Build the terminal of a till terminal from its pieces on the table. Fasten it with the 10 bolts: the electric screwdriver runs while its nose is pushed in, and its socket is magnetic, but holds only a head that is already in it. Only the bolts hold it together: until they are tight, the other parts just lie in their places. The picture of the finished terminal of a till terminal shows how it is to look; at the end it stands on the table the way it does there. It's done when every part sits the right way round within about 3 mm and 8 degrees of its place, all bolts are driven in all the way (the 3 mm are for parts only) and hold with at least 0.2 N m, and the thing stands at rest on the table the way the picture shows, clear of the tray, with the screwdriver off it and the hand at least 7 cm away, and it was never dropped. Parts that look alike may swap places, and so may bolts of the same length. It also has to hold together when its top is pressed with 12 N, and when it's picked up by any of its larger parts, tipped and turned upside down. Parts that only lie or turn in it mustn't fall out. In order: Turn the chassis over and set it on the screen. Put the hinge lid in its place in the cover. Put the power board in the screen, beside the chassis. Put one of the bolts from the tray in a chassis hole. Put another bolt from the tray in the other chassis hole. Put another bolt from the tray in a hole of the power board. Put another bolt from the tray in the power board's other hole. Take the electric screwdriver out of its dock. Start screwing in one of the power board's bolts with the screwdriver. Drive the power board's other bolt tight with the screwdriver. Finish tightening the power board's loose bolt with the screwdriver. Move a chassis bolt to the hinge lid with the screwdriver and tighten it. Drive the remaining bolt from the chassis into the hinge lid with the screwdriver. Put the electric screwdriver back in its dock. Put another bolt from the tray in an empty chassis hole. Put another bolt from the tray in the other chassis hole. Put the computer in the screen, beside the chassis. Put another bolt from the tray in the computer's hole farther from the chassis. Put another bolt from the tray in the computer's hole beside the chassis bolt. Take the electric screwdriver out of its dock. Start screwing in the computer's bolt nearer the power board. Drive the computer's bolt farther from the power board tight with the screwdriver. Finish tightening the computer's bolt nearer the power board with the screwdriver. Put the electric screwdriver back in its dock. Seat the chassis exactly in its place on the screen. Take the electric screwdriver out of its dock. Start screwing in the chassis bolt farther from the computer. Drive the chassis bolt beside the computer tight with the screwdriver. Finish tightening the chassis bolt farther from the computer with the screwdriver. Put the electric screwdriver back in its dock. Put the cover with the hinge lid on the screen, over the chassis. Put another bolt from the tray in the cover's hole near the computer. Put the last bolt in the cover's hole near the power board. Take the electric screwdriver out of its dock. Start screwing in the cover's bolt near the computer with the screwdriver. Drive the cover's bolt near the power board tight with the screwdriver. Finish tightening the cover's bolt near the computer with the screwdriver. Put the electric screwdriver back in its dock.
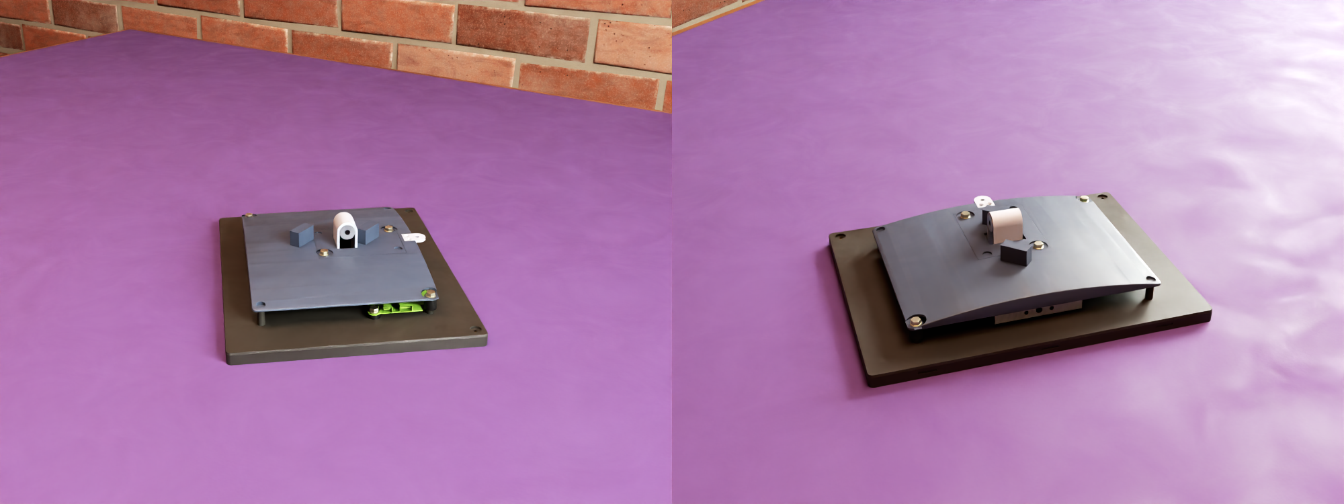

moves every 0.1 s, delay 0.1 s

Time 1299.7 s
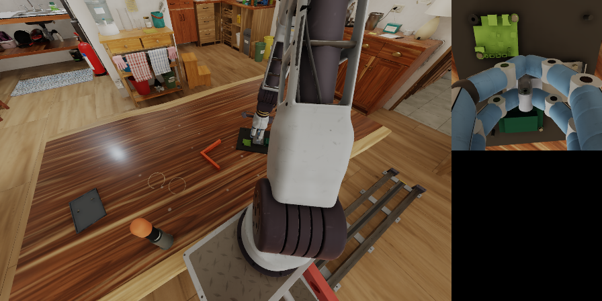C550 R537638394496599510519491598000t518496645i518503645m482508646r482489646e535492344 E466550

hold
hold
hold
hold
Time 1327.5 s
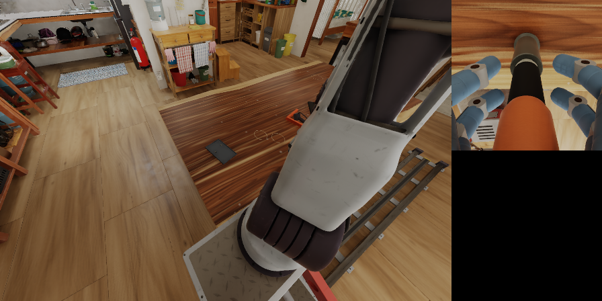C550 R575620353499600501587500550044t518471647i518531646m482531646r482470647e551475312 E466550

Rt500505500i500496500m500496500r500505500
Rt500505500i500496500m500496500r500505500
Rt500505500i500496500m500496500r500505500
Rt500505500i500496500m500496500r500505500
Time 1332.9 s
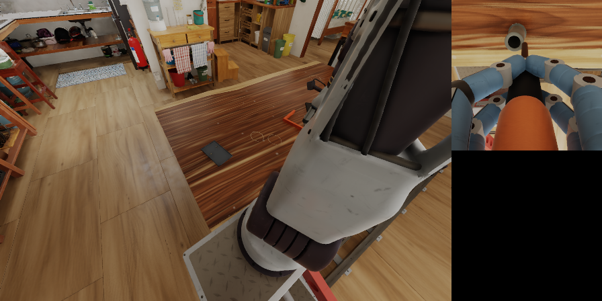C550 R575589352499600501587500550000t519493645i518506646m482508646r482489645e535467288 E466550

B497453499
B496447499
B496442499
B496438499
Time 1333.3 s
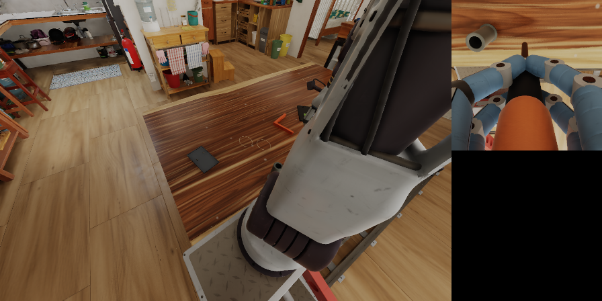C550 R575589352499600501587500550000t519493645i518506646m482508646r482489645e537467289 E466550

B496434499
B496430499
B496427499
B495426499
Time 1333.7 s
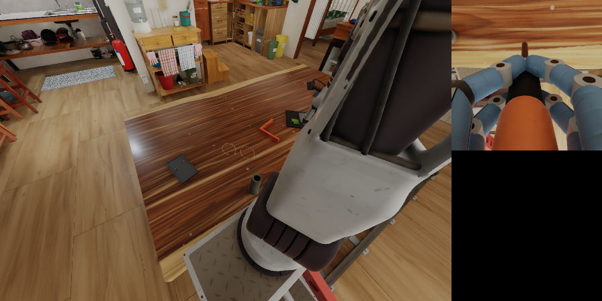C550 R575589352499600501587500550000t519493645i518506646m482508646r482489645e533467287 E466550

B495426499
B496426498
B496427498
B496428499
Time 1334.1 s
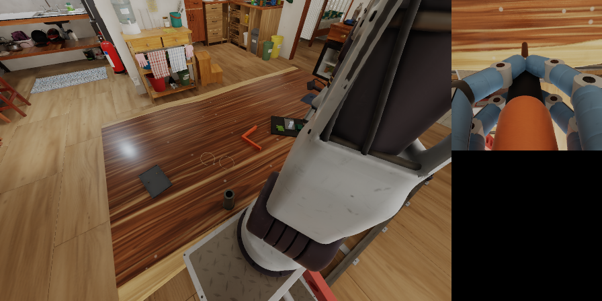C550 R575589352499600501587500550000t519493645i518506646m482508646r482489645e537467289 E466550

B496431499
B496435499
B497439499
B497444499
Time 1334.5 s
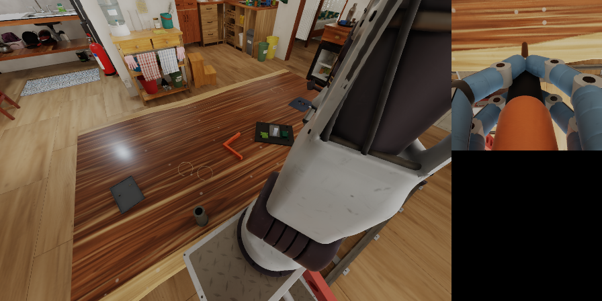C550 R575589352499600501587500550000t519493645i518506646m482508646r482489645e537467289 E466550

B497449499
B498456499
B498462499
B498469499
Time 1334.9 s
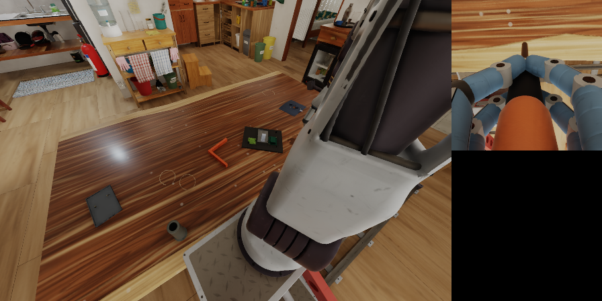C550 R575589352499600501587500550000t519493645i518506646m482508646r482489645e537467289 E466550

B499477500
B500485500
B500492500
hold
